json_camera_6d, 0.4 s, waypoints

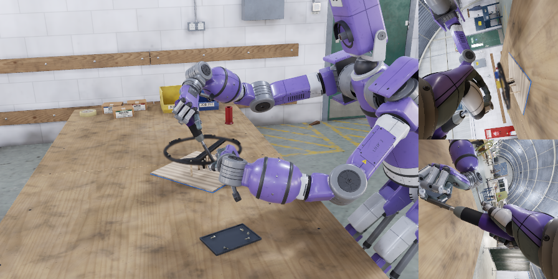R -106 -39 1252, -58 81 -8, 29 11 -95, 0, tips 66 95 79, 21 40 86, 5 31 74, -11 24 55. L 12 75 1299, -63 14 76, -64 46 -62, 0, tips 18 -40 107, 19 -52 108, 6 -45 63, -10 -44 55. Base. Camera 646, -4 -95 -32
{"right": {"position": [-0.106, -0.039, 1.252], "rotation": [0.766, 0.571, 0.294, 0.286, 0.106, -0.952], "gripper": 0.000, "thumb": [0.066, 0.095, 0.079], "index": [0.021, 0.040, 0.086], "middle": [0.005, 0.031, 0.074], "ring": [-0.011, 0.024, 0.055]}, "left": {"position": [0.012, 0.075, 1.299], "rotation": [0.435, 0.877, 0.205, -0.639, 0.461, -0.615], "gripper": 0.000, "thumb": [0.018, -0.040, 0.107], "index": [0.019, -0.052, 0.108], "middle": [0.006, -0.045, 0.063], "ring": [-0.010, -0.044, 0.055]}, "base": [0.000, 0.000, 0.000]}

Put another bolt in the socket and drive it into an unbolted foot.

{"right": {"position": [-0.105, -0.039, 1.252], "rotation": [0.770, 0.566, 0.295, 0.286, 0.107, -0.952], "gripper": 0.000, "thumb": [0.064, 0.096, 0.080], "index": [0.021, 0.039, 0.079], "middle": [0.006, 0.034, 0.065], "ring": [-0.011, 0.029, 0.051]}, "left": {"position": [0.012, 0.075, 1.300], "rotation": [0.430, 0.881, 0.195, -0.612, 0.444, -0.654], "gripper": 0.000, "thumb": [0.019, -0.051, 0.101], "index": [0.022, -0.039, 0.097], "middle": [0.006, -0.045, 0.063], "ring": [-0.010, -0.044, 0.055]}, "base": [0.000, 0.000, 0.000]}
